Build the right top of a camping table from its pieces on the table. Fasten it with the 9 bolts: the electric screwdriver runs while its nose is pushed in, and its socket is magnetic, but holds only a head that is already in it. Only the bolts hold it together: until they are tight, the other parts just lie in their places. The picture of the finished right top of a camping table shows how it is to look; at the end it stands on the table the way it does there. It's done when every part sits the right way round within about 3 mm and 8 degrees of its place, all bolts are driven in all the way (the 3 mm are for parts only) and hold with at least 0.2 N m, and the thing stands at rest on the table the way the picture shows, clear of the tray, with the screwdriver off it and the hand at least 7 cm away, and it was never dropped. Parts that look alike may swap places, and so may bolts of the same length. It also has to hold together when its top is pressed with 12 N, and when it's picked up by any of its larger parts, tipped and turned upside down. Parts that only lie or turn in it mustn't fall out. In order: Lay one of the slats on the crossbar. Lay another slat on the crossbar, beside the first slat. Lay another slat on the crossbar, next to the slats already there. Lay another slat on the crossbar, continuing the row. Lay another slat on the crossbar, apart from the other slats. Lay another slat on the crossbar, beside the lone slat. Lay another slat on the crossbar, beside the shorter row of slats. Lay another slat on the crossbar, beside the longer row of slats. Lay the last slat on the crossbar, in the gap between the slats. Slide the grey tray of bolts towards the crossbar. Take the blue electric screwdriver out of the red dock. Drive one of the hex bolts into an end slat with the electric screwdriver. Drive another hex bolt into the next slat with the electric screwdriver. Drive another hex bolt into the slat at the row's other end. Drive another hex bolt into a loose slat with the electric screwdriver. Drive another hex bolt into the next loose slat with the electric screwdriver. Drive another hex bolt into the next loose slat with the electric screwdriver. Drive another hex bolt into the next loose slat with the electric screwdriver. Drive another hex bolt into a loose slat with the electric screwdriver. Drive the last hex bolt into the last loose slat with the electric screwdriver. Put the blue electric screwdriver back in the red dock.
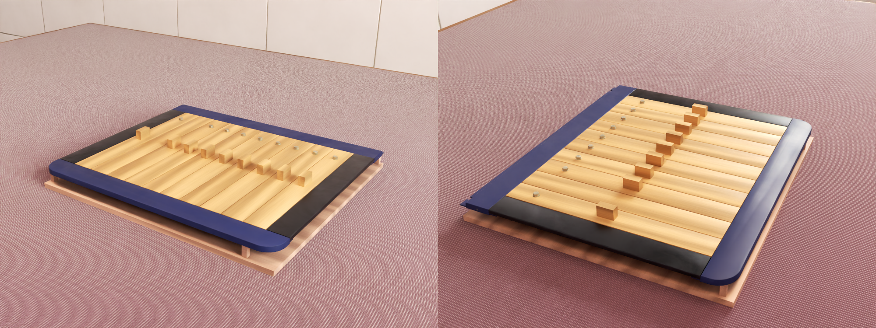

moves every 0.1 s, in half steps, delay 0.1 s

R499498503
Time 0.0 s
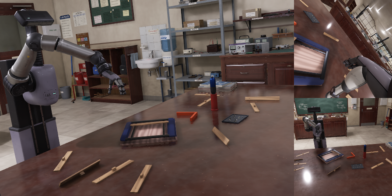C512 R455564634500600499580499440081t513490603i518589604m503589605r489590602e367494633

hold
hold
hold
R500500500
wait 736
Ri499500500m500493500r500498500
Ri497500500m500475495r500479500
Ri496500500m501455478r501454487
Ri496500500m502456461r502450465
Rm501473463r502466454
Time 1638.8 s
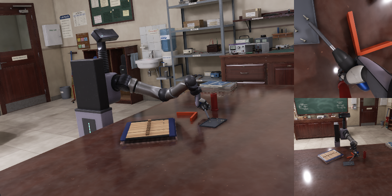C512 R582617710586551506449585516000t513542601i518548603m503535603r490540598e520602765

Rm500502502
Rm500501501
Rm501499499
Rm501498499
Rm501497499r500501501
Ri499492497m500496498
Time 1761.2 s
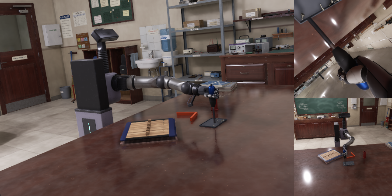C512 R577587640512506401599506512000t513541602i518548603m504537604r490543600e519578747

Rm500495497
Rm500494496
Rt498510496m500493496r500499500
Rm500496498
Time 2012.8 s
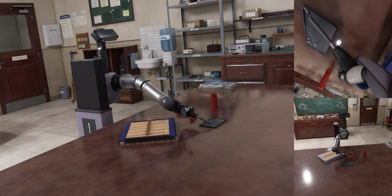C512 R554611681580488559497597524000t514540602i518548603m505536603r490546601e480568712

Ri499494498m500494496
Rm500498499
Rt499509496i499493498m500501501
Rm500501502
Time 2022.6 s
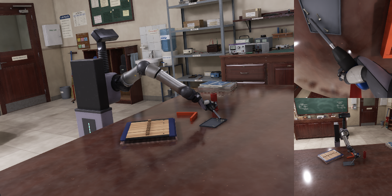C512 R590613704599501513497598520000t513541602i518549603m503535603r490546601e492549724

R490512490m500499499
R493512495
R496508498t499508497
Rm501500500
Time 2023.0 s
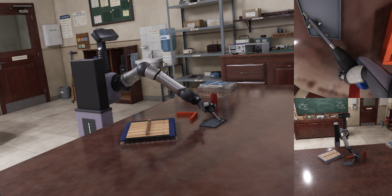C512 R589616702599501515496598519000t513541602i518549603m503536603r490546601e491551723

hold
hold
Rm500496498
hold
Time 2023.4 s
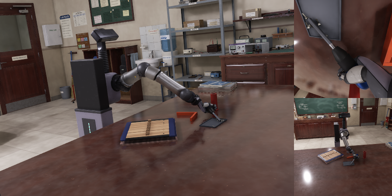C512 R589616702599501515496598519000t513541602i518549603m504536603r490546601e491552722

hold
Rm500501501
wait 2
Rm501499499
Rm501498499
hold
Rm500496498
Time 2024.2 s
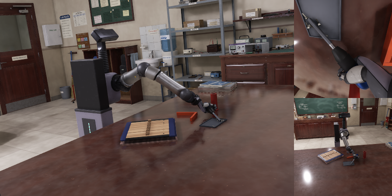C512 R589616702599501515496598519000t513541602i518549603m504536603r490546601e491552722

hold
hold
Rm501501501
hold
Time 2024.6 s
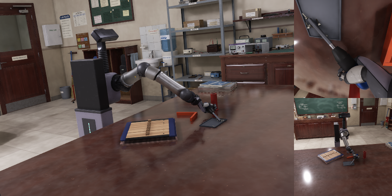C512 R589616702599501515496598519000t513541602i518549603m503535603r490546601e491552722

Rm501500500
Rm500496498
Rm500495497
Rm500496498
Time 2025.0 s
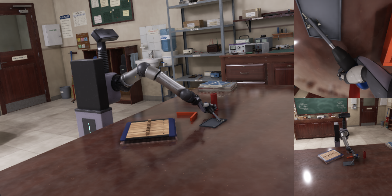C512 R589616702599501515496598519000t513541602i518549603m503536603r490546601e491552722

Rm500499500
Rm500498499
Rm501501500
Rm501500500
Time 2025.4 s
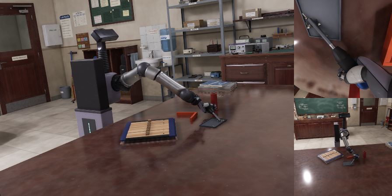C512 R589616702599501515496598519000t513541602i518549603m503536603r490546601e491552722

Rm501499499
Rm500496498
hold
hold
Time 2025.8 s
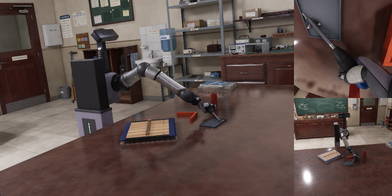C512 R589616702599501515496598519000t513541602i518549603m503536603r490546601e492552722

Rm501501501
hold
Rm501500500
Rm500496498
Rm500495497
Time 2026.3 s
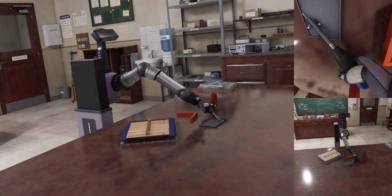C512 R589616702599501515496598519000t513541602i518549603m504537603r490546601e492552722

Rm500497498
Rm501500500
Rm500498499
Rm501499500
Rm500497499
Rm501498499
hold
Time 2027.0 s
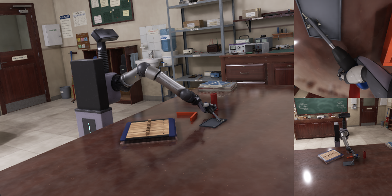C512 R589616702599501515496598519000t513541602i518549603m503536603r490546601e492552722

hold
Rm500496498
R501496502m500495497
R502494503501500502500m500496498
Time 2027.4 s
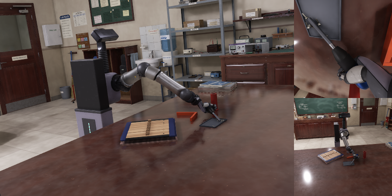C512 R589616702599501515496598519000t513541602i518549603m504536603r490546601e492552722

R504492502503502501500m500499500
R505492501
R505492501m501500500
R505494501501504502500
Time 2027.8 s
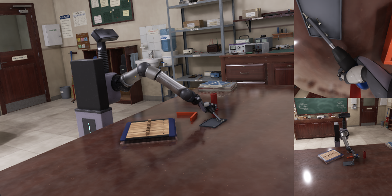C512 R590615702599501514496598520000t513541602i518549603m503536603r490546601e492552723

Rm501498499
R502498499500502500500m500496498
Rm500495497
R500500500m500497498
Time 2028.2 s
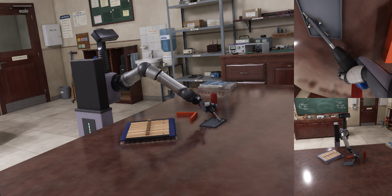C512 R591615702599501513496598521000t513541602i518549603m503536603r490546601e493552723

Rm500499499
Rt499509496m500497498
Rm501499500
hold
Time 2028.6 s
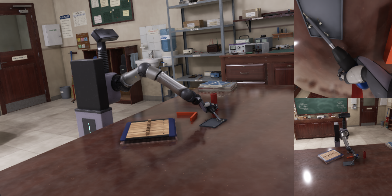C512 R591616701599501513497598521000t513541602i518549603m503536603r490546601e493552723

hold
Rt499508497m500495498
Rm500495497
Rm500495497
hold
Rt499509496m500497498
Rm500498499
hold
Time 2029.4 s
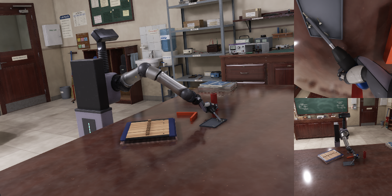C512 R591616702599501513497598521000t513541602i518548603m503536603r490546601e493552723

Rm500499500
hold
hold
Rm501499500
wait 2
Rm500496498
Rm500495497
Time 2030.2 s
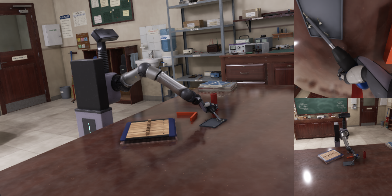C512 R591616702599501513497598521000t513541602i518548603m504537604r490546601e493552723

Rm500497498
Rm501499499
Rm500496498
Rm500498499
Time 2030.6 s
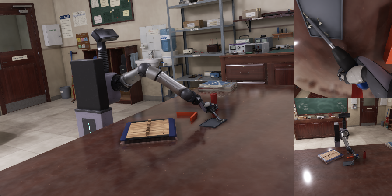C512 R591616702599501513497598521000t513541602i518548603m504536603r490546601e493552723

Rm500496497
hold
Rm500499499
Rm500500501
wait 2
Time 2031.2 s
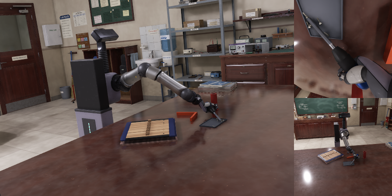C512 R591616702599501513497598521000t513541602i518548603m503536604r490546601e493552723

Rm501498499
hold
Rm501497498
Rm500495497
hold
Rm500494496
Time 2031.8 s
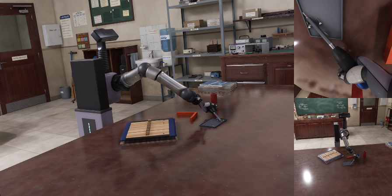C512 R591616702599501513497598521000t514541602i518548603m505536603r490546601e493552723

Rm500494496
Rm500495497
Rm500500501
Rm500502502
Rm500501501
Rm500498499
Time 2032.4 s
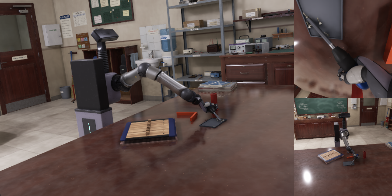C512 R591616702599501513497598521000t513541602i518548603m504536603r490546601e493552723

R500496500501502502500
R503494501503504501500
R503492501m501500501
R502494499
Rm501500500
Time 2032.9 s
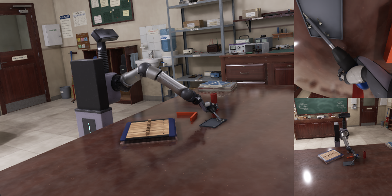C512 R591615701599501512497598522000t513541602i518548603m503536603r490546601e493552723

R499498498m500496498
R509498499498508501500m500495497
R523498500498518501500m500497498
R536498498498528501500m501500500
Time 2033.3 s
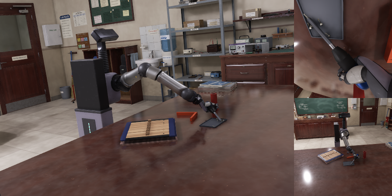C512 R592615701599501511497597522000t513541602i518548603m503535603r490546601e493552723

R544496496500534500500m500498498
R545496490500538500500m500499499
R545496486500538500500m500497499
R543496482500536500500m500499500
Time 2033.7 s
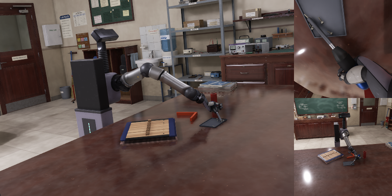C512 R598615699600501494501597522000t513541602i518548603m503536602r490546601e497553726

R537498481500536500500m501500500
R527498479500530500500m501500500
R515498482500522500500
R504496484m500496498
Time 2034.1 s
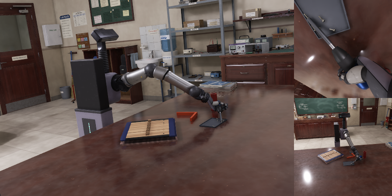C512 R605615696597501475505597522000t513541602i518548603m504536603r490546601e503555730

R495496484498506501500
R488496484m500497498
R484498484m501501501
R481496483
